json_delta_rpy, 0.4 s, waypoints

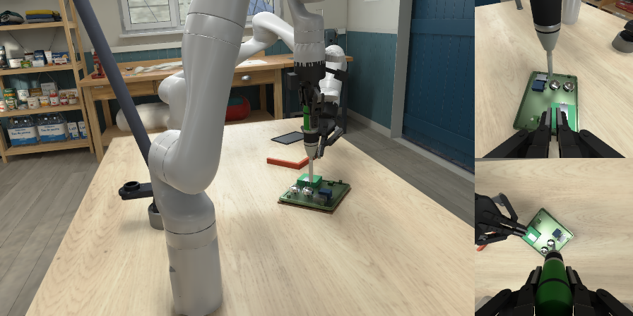R 390 -17 1006, 4 5 -100, 0 -100 -5, 37. L 449 90 878, -38 -56 -74, -83 55 1, 6. Camera 70 -945 1265, 12 93 -34, 99 -16 -7

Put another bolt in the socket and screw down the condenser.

{"right": {"position": {"x": 2.8, "y": -5.7, "z": -27.2}, "rotation": {"roll": -2.8, "pitch": 0.8, "yaw": -0.1}, "grip": 0.33}, "left": {"position": {"x": 1.0, "y": -53.6, "z": -48.8}, "rotation": {"roll": -0.7, "pitch": -0.5, "yaw": -5.9}, "grip": 0.11}}
